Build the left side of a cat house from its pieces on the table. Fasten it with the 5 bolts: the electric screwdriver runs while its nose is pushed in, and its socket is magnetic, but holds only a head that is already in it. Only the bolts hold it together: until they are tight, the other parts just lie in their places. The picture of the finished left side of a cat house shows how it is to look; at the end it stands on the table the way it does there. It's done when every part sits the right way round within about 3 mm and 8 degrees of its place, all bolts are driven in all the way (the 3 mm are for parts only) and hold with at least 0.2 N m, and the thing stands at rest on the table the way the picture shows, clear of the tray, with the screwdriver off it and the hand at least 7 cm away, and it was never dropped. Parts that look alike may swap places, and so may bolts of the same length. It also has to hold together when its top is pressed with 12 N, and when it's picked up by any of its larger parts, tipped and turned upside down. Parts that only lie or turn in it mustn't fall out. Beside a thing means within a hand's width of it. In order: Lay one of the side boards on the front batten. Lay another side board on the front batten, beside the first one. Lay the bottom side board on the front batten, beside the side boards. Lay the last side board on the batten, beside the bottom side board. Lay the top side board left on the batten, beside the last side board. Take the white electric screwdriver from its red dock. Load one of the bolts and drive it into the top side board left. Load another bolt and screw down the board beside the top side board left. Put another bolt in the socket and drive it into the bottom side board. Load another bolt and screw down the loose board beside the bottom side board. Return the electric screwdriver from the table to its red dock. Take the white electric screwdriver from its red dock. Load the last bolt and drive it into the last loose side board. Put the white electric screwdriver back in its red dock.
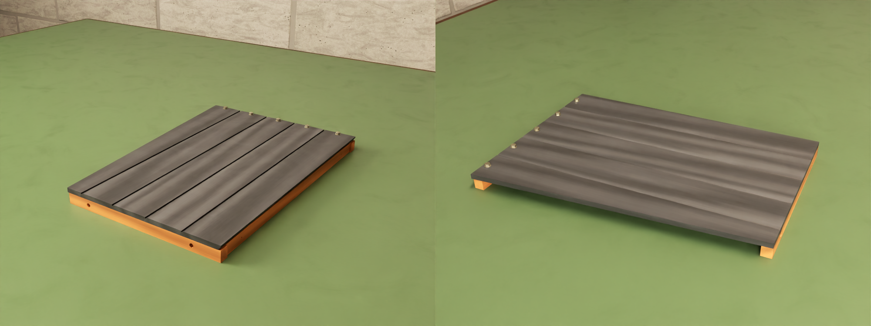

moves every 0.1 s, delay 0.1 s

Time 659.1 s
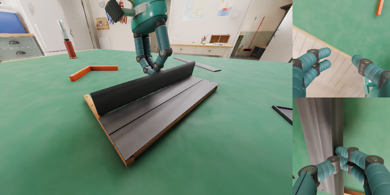C533 R508520308520595478436530571000t500503640i512499643m488498643e570458309 L402470301500600500600500506034t500526645i512475647m488475647e369437238

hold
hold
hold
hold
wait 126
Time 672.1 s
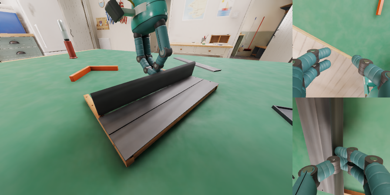C533 R508520308520595478436530571000t500503640i512498643m488498643e570458309 L402470301500600500600500506034t500526645i512475647m488475647e369437238

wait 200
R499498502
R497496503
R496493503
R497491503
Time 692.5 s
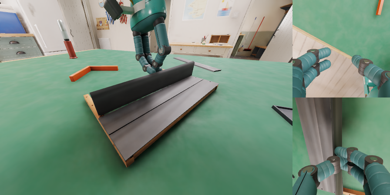C533 R507518309520595478436530571000t500503640i512498643m488498643e569458310 L402470301500600500600500506034t500526645i512475647m488475647e369437238

R499489502t500500499i500501500m500501500
R500488500501500501500t500487504i500512503m500512503
R502490497506500504500t500477505i500522504m500519504
R504494495511501508500t500477505i500522504m500520504
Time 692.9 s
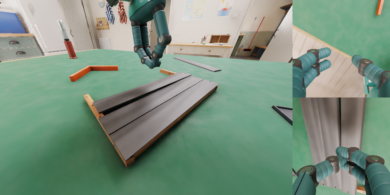C533 R507513309517597481435526572000t500495643i512506645m488506644e571455309 L401470301500600500600500506034t500526645i512475647m488475647e369437238

R507496493515501512500t500482503i500516502m500516502
R509497491518502515500i500507500
R508497491519502515500
R507498491517501513500
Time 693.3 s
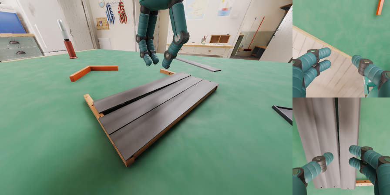C533 R510512306497600507435493575027t500477646i512521647m488521647e586453306 L402470301500600500600500506034t500526645i512475647m488475647e369437238

R505500493513501510500
R504500496509501508500
R502500498
R501500499501500501500
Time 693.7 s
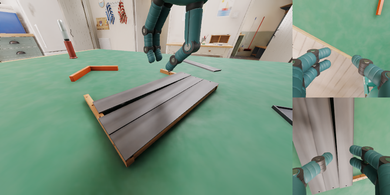C533 R512512304485597521438475574028t500477646i512522646m488522647e594453303 L402470301500600500600500506034t500526645i512475647m488475647e369437238

hold
hold
hold
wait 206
R499501502498500499500t500495500i500505500m500505500
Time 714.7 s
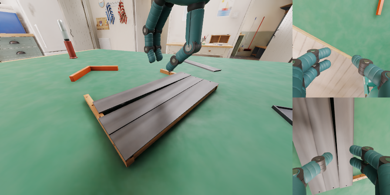C533 R512512304485597521437475574028t500477646i512522646m488522647e594453303 L402470301500600500600500506034t500526645i512475647m488475647e369437238

R497502504494499496500
R495505508490499491500
R492508512485499487500
R490510514480499484500i500501500
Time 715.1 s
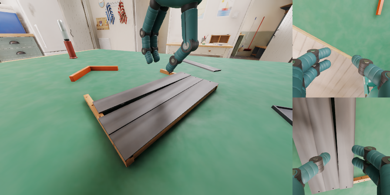C533 R510513307494599510435489575037t500472646i512526647m488526647e586454306 L402470301500600500600500506034t500526645i512475647m488475647e369437238

R489512516478499482500
R489513515478499483500
R490513513481499485500
R493514510487499489500e463509502
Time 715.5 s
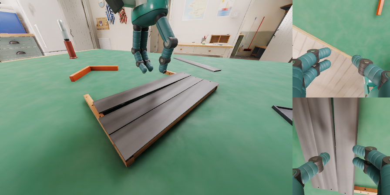C533 R506518312520595478436530571038t500472646i512527647m488527647e565459310 L401470301500600500600500506034t500526645i512475647m488475647e369437238

R497516505493500494500
R499516502497500497500
R500516500
R501512499
